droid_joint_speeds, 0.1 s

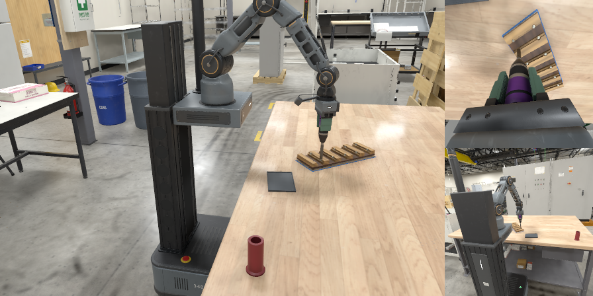R joints 13 39 105 0 36 -28, 500 -99 172, 0 0 -100, -26 97 0, 36. Torso joints 584. Base. Camera 436 -1423 616, -23 90 -38, 97 24 -3

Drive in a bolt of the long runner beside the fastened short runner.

[0.00, 0.01, 0.01, 0.00, -0.02, 0.00, 0.73, 0.000, 0.000, 0.000, 0.00]
